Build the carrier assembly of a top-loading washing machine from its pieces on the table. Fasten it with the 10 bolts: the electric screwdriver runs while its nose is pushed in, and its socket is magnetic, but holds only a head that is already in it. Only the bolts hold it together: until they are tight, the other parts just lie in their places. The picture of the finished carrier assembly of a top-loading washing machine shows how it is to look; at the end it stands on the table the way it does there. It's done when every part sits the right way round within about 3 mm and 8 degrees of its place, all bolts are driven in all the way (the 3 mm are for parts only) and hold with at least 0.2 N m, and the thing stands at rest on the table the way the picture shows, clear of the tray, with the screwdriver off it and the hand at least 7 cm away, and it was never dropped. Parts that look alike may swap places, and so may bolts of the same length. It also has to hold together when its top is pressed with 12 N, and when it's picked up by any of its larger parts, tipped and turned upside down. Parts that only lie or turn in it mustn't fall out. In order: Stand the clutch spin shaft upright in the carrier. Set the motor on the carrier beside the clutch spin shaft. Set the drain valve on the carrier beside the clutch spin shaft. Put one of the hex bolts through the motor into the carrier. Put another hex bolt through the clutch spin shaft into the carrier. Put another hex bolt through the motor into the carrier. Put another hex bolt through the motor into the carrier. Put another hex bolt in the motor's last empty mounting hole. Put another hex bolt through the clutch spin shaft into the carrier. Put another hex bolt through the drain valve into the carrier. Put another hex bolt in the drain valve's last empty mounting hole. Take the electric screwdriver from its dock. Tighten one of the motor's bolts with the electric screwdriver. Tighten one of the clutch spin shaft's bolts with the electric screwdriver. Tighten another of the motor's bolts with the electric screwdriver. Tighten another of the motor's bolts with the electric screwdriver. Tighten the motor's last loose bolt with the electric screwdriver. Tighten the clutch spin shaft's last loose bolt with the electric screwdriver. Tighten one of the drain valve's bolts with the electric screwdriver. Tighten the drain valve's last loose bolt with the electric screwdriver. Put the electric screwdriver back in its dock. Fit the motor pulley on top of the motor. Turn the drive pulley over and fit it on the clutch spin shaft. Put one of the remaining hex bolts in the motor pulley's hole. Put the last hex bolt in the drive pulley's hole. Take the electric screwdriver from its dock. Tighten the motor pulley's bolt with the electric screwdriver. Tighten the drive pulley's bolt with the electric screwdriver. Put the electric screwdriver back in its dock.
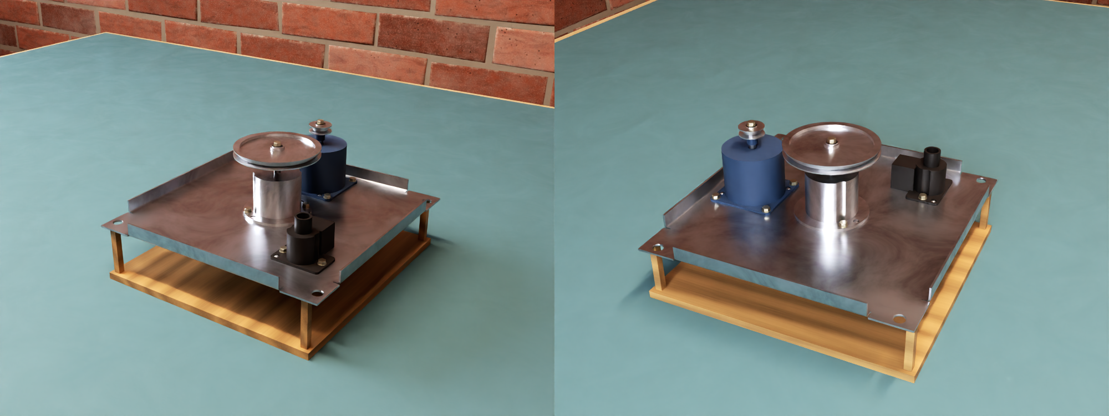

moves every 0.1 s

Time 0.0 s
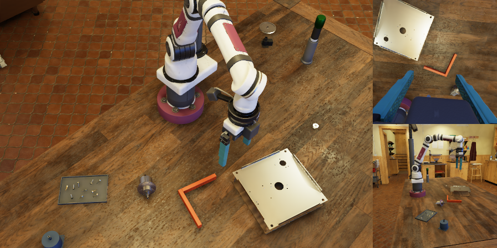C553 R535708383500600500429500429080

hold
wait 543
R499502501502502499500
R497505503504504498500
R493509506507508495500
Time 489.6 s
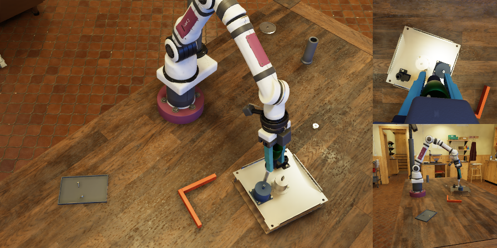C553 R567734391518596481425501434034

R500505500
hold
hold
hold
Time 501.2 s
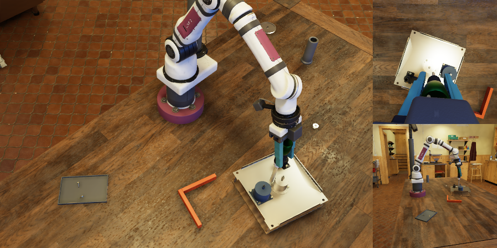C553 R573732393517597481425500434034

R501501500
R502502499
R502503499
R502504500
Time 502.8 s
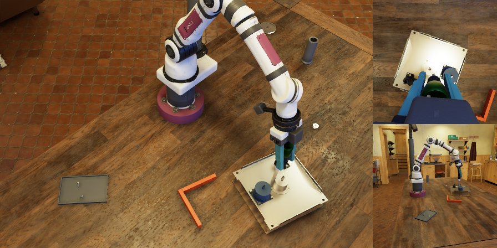C553 R574734392517597481425500434034

R500505501
hold
hold
hold
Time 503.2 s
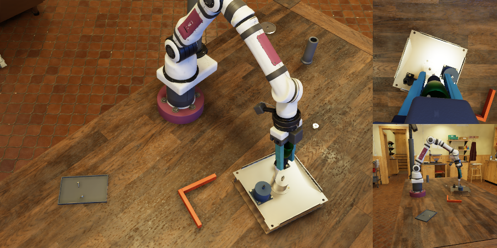C553 R574735392517597481425500434034

hold
hold
R499504501
hold
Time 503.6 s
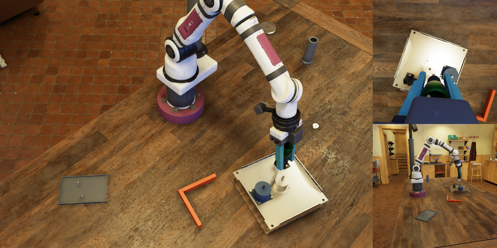C553 R574735393517597480425500434034

R499504500
R500505500
hold
hold
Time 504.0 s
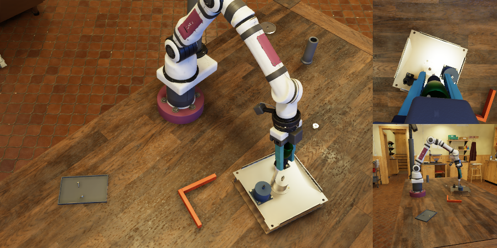C553 R574735392517597481425500434034

hold
R500505500
hold
hold
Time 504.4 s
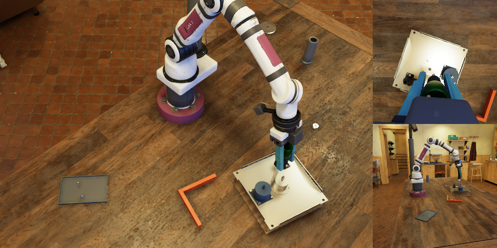C553 R574735392517597481425500434034

hold
hold
hold
R500505500
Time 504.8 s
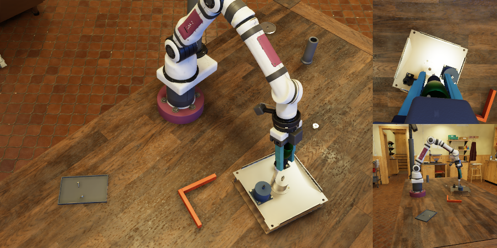C553 R574735392517597481425500434034

R499505501
hold
hold
R500505500
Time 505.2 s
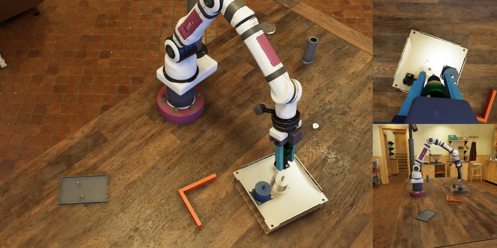C553 R574735392517597481425500434034

hold
hold
hold
hold
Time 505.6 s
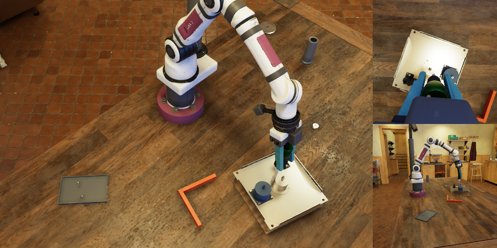C553 R574735392517597481425500434034

hold
hold
hold
hold
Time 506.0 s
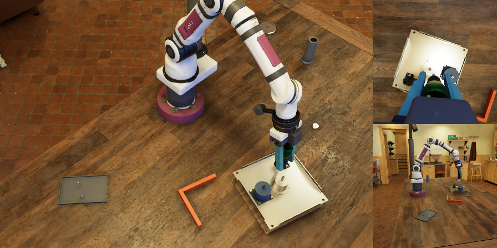C553 R574735392517597481425500434034

hold
hold
hold
hold
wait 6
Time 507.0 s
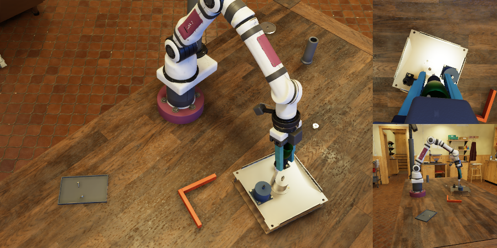C553 R574735392517597481425500434034

hold
hold
hold
hold
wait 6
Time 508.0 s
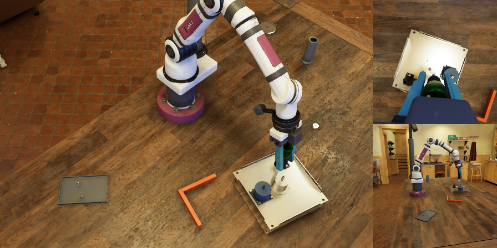C553 R574735392517597481425500434034

hold
hold
hold
hold
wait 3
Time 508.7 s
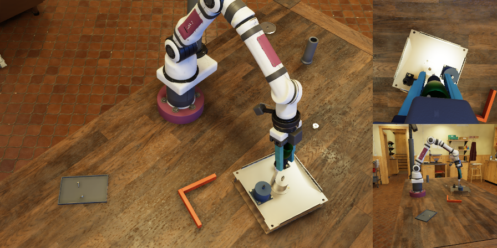C553 R574735392517597481425500434034

hold
hold
hold
hold
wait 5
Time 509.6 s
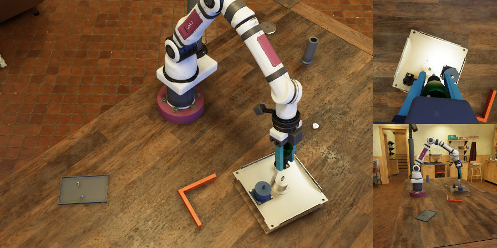C553 R574735392517597481425500434034

hold
hold
hold
hold
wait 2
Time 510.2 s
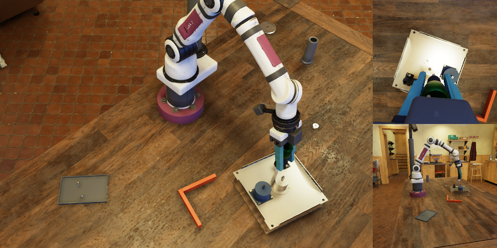C553 R574735392517597481425500434034

hold
hold
hold
hold
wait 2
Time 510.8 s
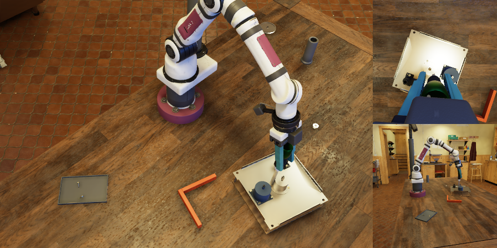C553 R574735392517597481425500434034

hold
hold
hold
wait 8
R500503501
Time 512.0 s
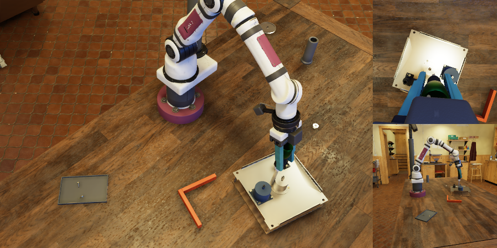C553 R574735392517597481425500434034

R500502501
R499499501
R497495501
R492492504
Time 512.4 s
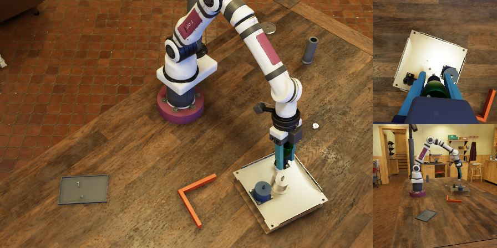C553 R574734393518596480425500434034

R486487506
R479486506
R476488503
R474491496
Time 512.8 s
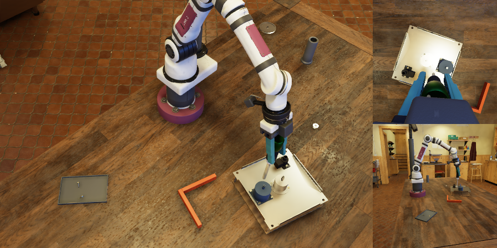C553 R566730395517597481425500434034

R475495490
R480500485
R487503482
R492505483
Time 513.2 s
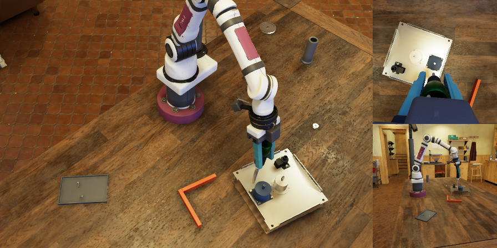C553 R558729389517597481425501434034

R496505488499500500500
R499504494
R500503498
hold
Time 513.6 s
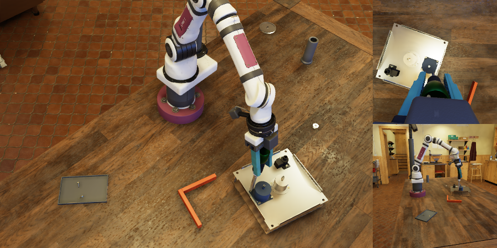C553 R557731386517597480425500434034

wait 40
R500500500
R500501500
R501503500
R501504500
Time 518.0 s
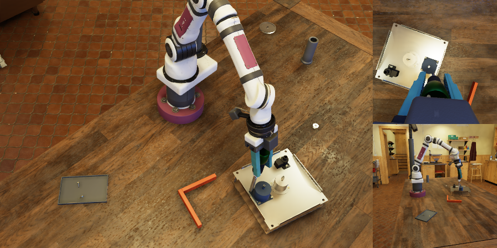C553 R557732385517597480425500434034

R500505500
R500505500
R500505500
R500506500
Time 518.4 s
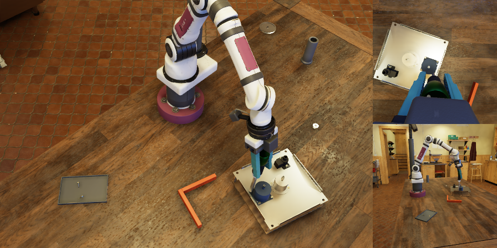C553 R557734385517597480425500434034

hold
R500505500
hold
hold
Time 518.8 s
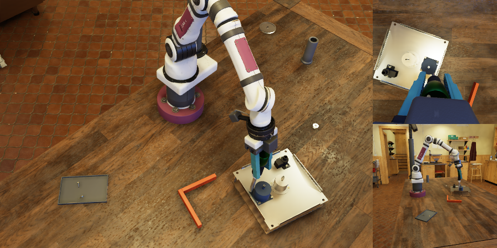C553 R557734385517597481425500434034

hold
hold
hold
R500504500
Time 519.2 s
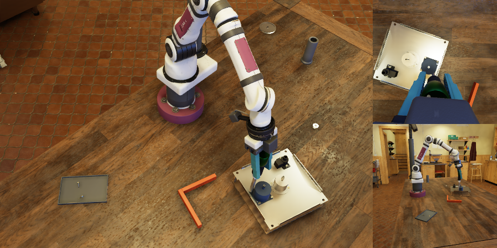C553 R557734385517597481425500434034

hold
R500504500
hold
R500504500
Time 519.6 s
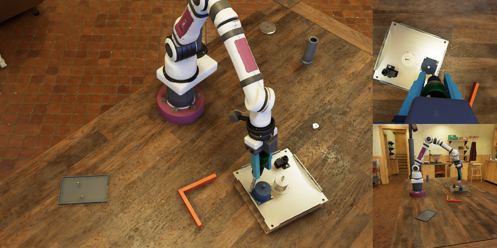C553 R557735385517597481425500434034

hold
R500504500
hold
R500504500
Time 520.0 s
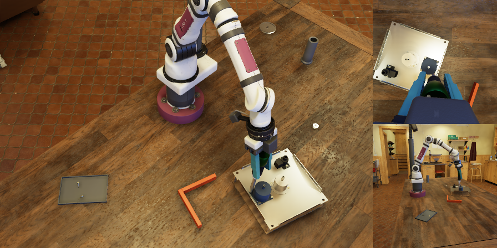C553 R557735385517597481425500434034

hold
R499504500
hold
R500504500
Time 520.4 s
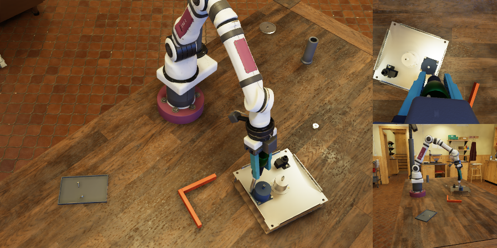C553 R557735385517597481425500434034

hold
hold
R500504500
hold
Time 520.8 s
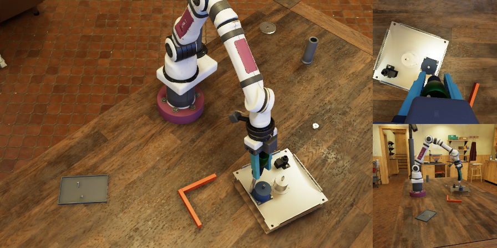C553 R557735385517597481425500434034

R500504500
hold
R500505500
hold
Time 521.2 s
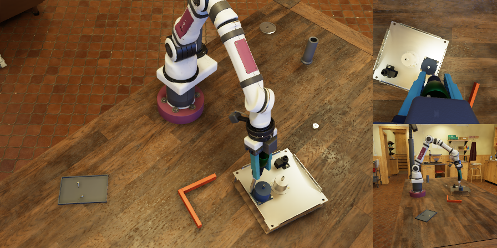C553 R557735385517597481425500434034

hold
hold
R500505501
hold
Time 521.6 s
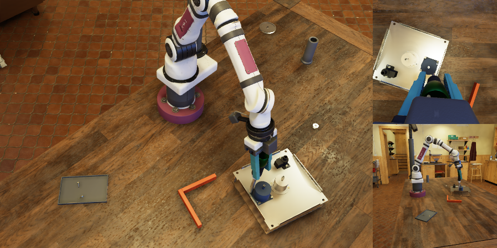C553 R557736385517597481425500434034

hold
hold
hold
hold
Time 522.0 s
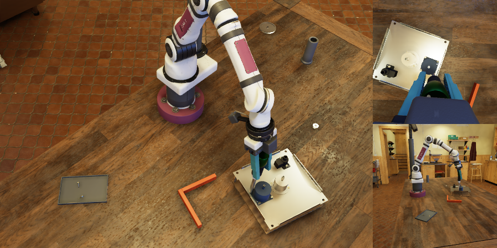C553 R557736385517597480425500434034

hold
hold
hold
hold
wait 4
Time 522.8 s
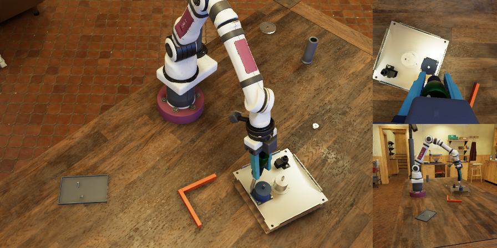C553 R557736385517597480425500434034

hold
hold
hold
hold
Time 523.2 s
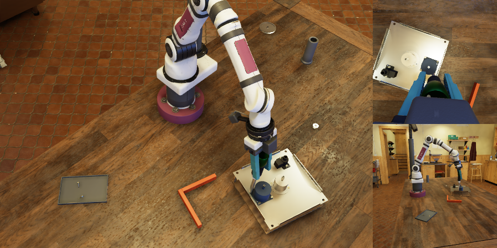C553 R557736385517597480425500434034

hold
hold
hold
hold
hold
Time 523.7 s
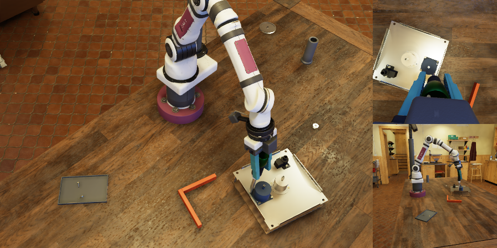C553 R557736385517597480425500434034

hold
hold
hold
hold
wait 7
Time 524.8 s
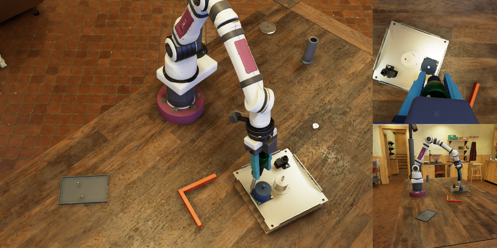C553 R557736385517597480425500434034

hold
R500504500
R500502500
R500499500
R499496499
